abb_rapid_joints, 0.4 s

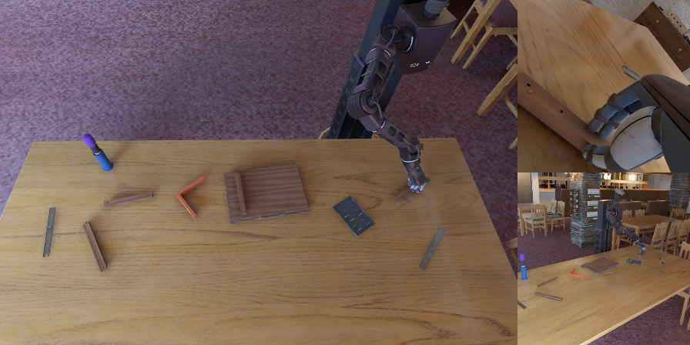R joints 77 45 -115 100 20 -41 86, 533 -147 22, 11 2 -99, 97 21 11, 13, tips 13 23 104, 20 48 105, 6 50 105, -8 35 51, -18 34 46. Torso joints 646. Base. Camera 970 -966 1180, -50 16 -85, 28 96 2
MoveAbsJ [76.8,45.3,-114.9,100.5,19.8,-41.3,85.8], vmax, fine, tool0;
g_MoveTo 12.7;
Set_thumb [12.8,23.4,104.4];
Set_index [20.3,47.7,105.2];
Set_middle [5.8,49.7,105.2];
Set_ring [-8.4,34.6,51.2];
Set_little [-18.1,33.8,46.3];
Set_torso [645.5];
Set_base [0.0,0.0,0.0];

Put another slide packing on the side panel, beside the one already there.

MoveAbsJ [87.7,36.1,-124.2,88.7,60.7,-38.2,61.1], vmax, fine, tool0;
g_MoveTo 0.0;
Set_thumb [12.8,28.2,103.4];
Set_index [20.0,46.0,104.7];
Set_middle [5.5,46.6,104.5];
Set_ring [-8.5,34.5,51.4];
Set_little [-17.8,33.8,46.2];
Set_torso [643.1];
Set_base [-0.1,0.1,0.0];
